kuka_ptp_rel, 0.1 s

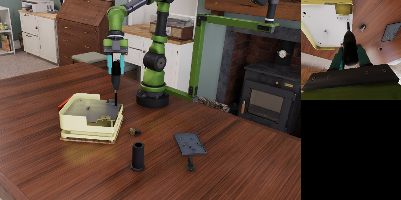R joints 5 -13 4 122 1 69 -77, 311 60 1005, 23 27 -93, -76 65 0, 37. Camera 1057 870 1362, -70 -59 -40, -66 75 5

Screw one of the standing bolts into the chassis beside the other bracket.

PTP_REL {A1 -0.14, A2 -0.32, A3 0.34, A4 0.25, A5 0.02, A6 -0.08, A7 0.51}
GRIP(26.9)
